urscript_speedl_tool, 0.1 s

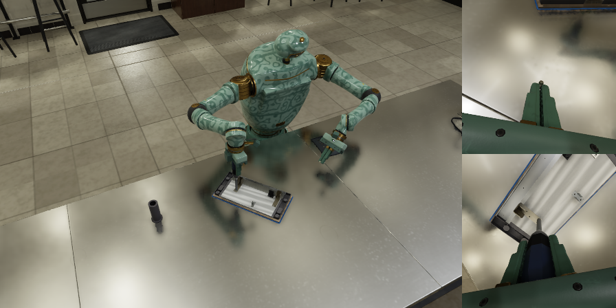R 0 1036 1008, 0 100 0, 43 0 -90, 30. L 404 1135 1156, -53 73 -44, -64 0 77, 2. Base. Camera 1192, -2 68 73, 100 2 0

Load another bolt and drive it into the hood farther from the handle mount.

speedl(in_tool([0.066, 0.013, -0.080, 0.03, 0.04, 0.00]), a=5) # right
rq_move(255) # right
speedl(in_tool([0.000, 0.000, 0.000, 0.00, 0.00, 0.00]), a=5) # left
rq_move(255) # left
set_base([0.000, 0.000, 0.00])
